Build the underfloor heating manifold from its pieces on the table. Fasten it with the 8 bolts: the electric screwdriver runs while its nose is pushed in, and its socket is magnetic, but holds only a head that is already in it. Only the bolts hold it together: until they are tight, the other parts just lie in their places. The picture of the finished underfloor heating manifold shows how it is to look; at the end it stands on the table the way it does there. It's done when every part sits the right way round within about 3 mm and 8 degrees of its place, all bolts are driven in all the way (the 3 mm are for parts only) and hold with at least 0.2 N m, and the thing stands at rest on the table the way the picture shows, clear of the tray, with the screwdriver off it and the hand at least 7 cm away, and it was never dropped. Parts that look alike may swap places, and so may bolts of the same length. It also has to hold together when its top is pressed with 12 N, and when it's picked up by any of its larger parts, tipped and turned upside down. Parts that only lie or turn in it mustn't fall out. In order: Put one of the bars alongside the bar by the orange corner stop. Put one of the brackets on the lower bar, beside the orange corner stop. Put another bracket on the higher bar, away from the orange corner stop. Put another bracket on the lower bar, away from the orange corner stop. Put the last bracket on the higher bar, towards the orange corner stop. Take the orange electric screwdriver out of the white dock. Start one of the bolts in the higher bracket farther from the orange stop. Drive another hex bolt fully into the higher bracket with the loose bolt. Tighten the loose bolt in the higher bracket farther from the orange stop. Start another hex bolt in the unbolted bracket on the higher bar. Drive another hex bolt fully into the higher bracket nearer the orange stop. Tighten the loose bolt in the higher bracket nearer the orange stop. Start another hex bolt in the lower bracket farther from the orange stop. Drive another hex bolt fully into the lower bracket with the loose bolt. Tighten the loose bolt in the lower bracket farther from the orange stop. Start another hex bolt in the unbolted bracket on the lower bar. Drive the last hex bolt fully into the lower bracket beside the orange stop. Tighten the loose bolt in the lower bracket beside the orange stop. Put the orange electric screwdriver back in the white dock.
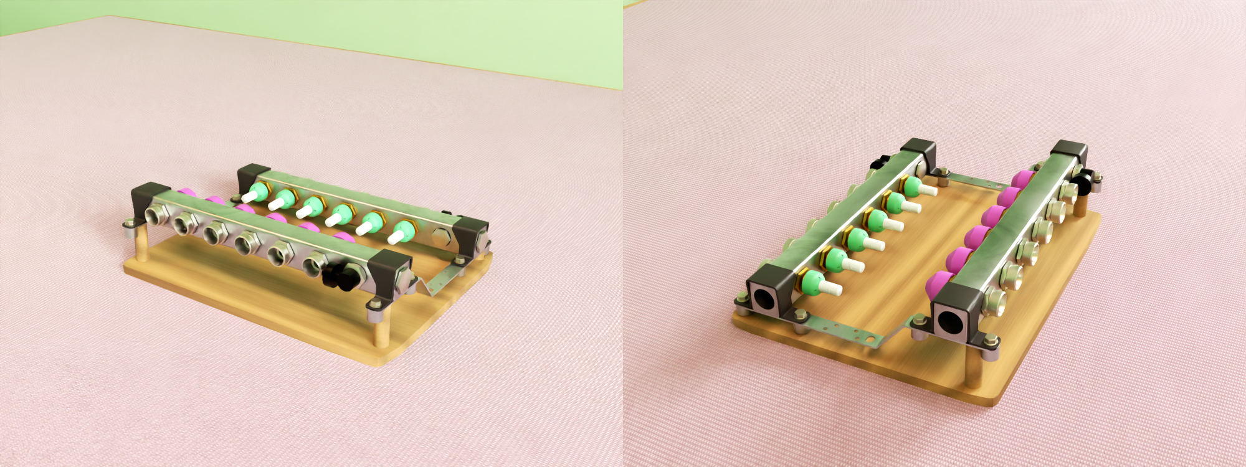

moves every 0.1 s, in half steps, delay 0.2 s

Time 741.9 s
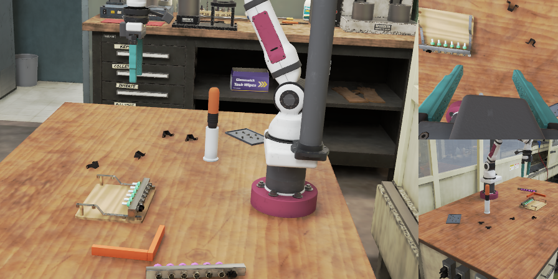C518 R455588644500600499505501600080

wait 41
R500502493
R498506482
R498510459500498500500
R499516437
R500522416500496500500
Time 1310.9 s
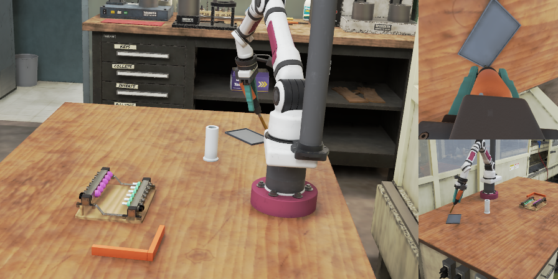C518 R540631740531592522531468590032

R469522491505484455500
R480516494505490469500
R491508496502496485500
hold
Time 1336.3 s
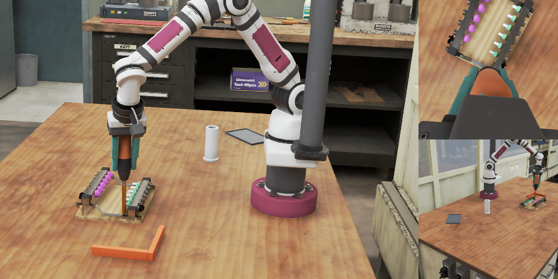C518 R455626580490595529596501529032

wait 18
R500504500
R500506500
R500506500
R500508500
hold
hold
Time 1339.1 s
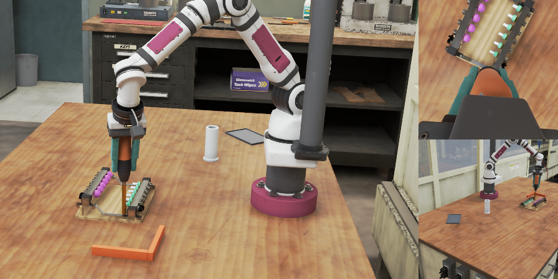C518 R455627580490595530596500529032

hold
hold
R500506500
hold
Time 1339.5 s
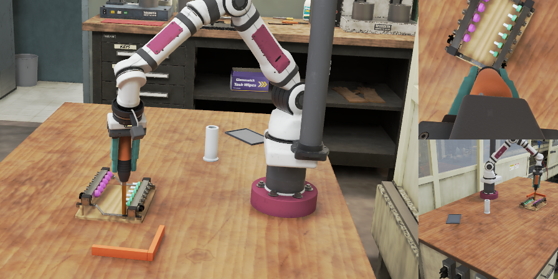C518 R455627580490595530596500529032

R500506500
R500506500
hold
R500506500
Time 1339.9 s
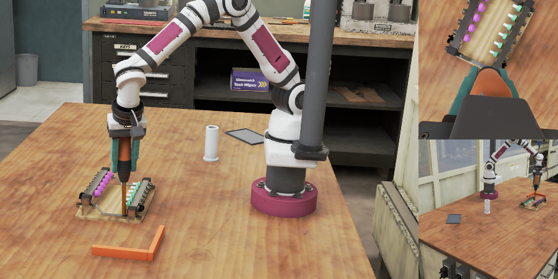C518 R455627580490595530596500529032

hold
hold
R500506500
hold
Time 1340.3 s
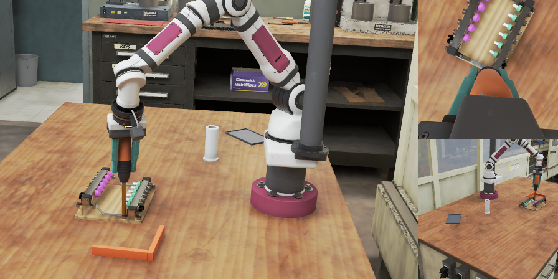C518 R455627580491595530596500529032

hold
hold
R500506500
hold
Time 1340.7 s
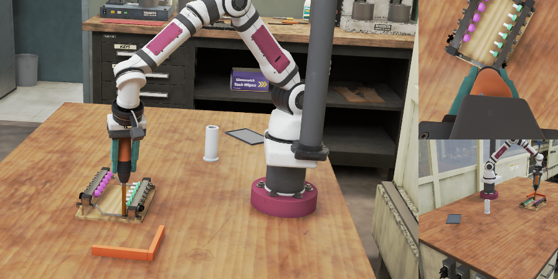C518 R455627580491595530596500529032

hold
hold
hold
hold
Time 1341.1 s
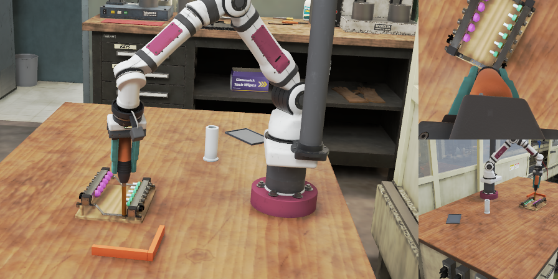C518 R455628580491595530596500529032

hold
hold
hold
hold
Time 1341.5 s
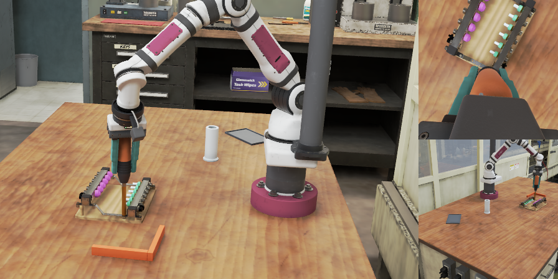C518 R455628580490595530595500530032

hold
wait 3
R500502500
R500498500
R500498500
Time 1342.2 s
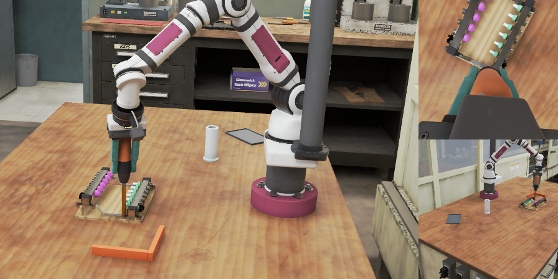C518 R455628580491595530596500530032

R500500500
R500500500
hold
hold
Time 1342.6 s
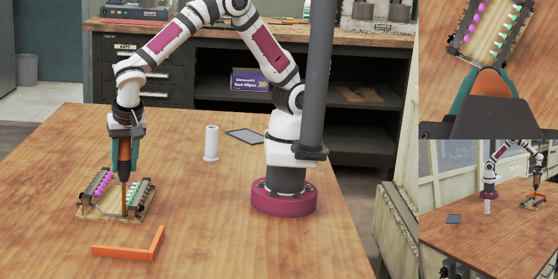C518 R455627580491595530596500529032

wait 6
R500500500500498500500
R500498500500494500500
R500498500500492500500
R500496500500492500500
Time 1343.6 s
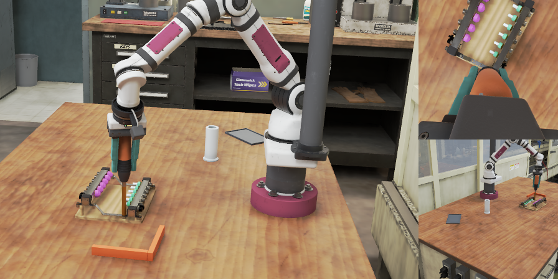C518 R455627580490595530595500530032

R500494500
R500492500500500500500
R500492500500504500500
R500492500500504500500
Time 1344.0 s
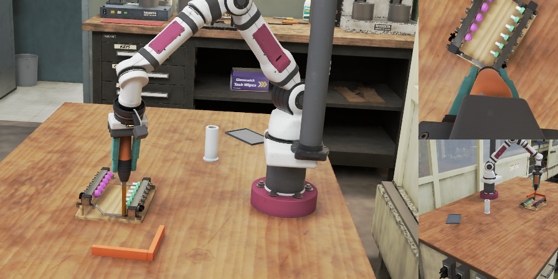C518 R455627580489595529594501534032

hold
hold
hold
hold
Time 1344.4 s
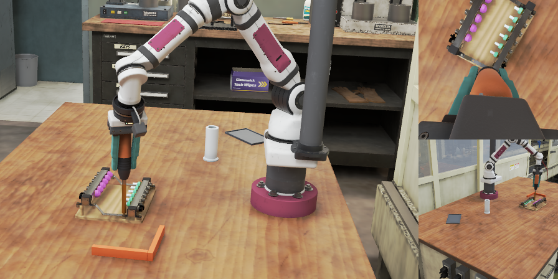C518 R455626580489595529595501533032

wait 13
R500494500
R500488500
R500478500
R502468499
R508466498
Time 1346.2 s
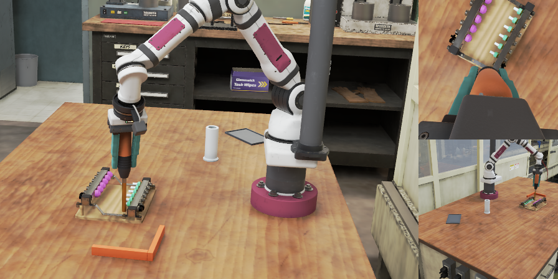C518 R455623580489595529595501533032

R520474497
R531486497
R540498497
R536508497
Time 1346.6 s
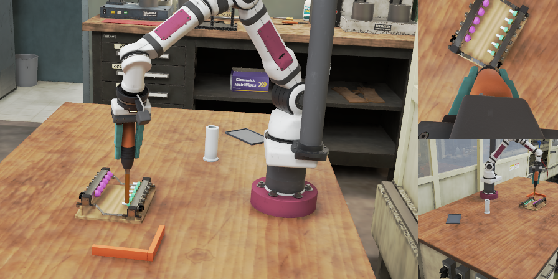C518 R459618580489595529594501533032

R525516499
R512524500
R504526500
R502522499
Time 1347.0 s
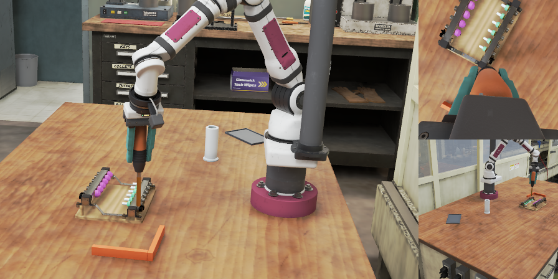C518 R464622579489595529595501532032

R499514498
R499510498
R500506500
R501506502
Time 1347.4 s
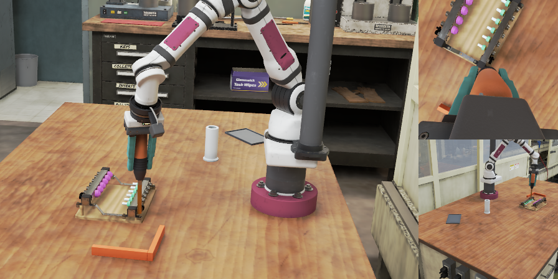C518 R464626579490595529595500532032

R501506502
R503508501
R502508499
R502510499
